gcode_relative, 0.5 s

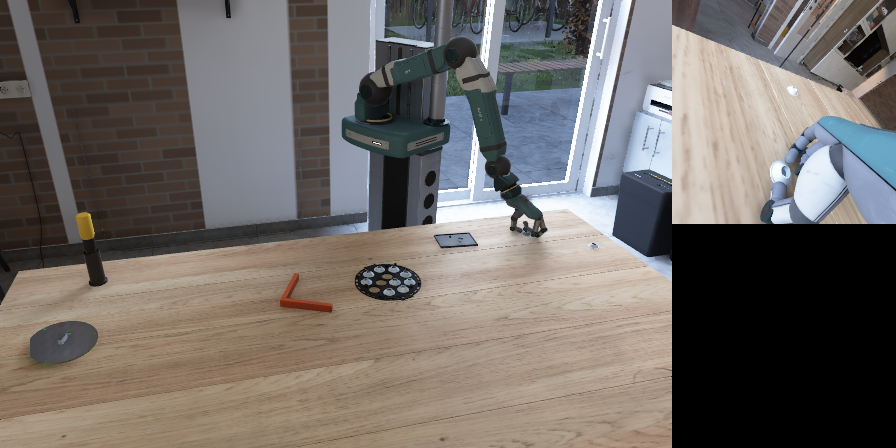R -36 575 -6, 0 0 -100, -14 99 0, 15, tips 17 26 105, 17 68 106, 7 43 71. Base. Camera 1405 1344 803, -58 -68 -45, -75 66 -1

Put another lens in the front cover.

G91 G1 X0.9 Y-1.2 Z5.1 A0.0 B0.0 C0.0 S0.0
M100 (thumb) 0.3 3.8 -0.4
M100 (index) 1.2 -4.7 -0.5
M100 (middle) 0.0 0.1 -5.5
